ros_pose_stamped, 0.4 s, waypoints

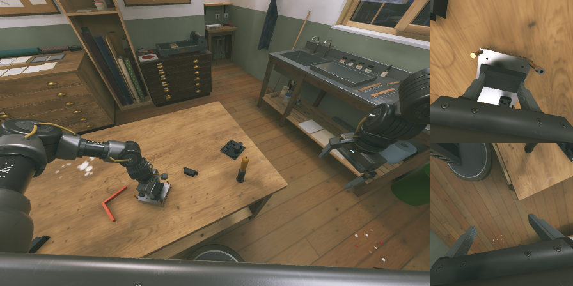R 400 -400 371, 0 0 -100, 97 23 0, 110. L 432 324 79, 1 0 -100, -99 16 -1, 63. Base. Camera 129 3 795, 66 2 -75, 3 -100 0
right_pose: {position: {x: 0.4001, y: -0.3997, z: 0.3712}, orientation: {x: 0.619, y: 0.785, z: 0.000, w: 0.000}}
right_gripper: {position: 0.1100}
left_pose: {position: {x: 0.4317, y: 0.3236, z: 0.0792}, orientation: {x: -0.649, y: 0.761, z: -0.003, w: 0.003}}
left_gripper: {position: 0.0634}
base: {forward: 0.0000, left: 0.0000, turn_left: 0.000}

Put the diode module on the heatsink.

right_pose: {position: {x: 0.4000, y: -0.4000, z: 0.3712}, orientation: {x: 0.619, y: 0.785, z: 0.000, w: 0.000}}
left_pose: {position: {x: 0.4286, y: 0.3110, z: 0.0763}, orientation: {x: -0.649, y: 0.761, z: -0.003, w: 0.003}}
left_gripper: {position: 0.0535}
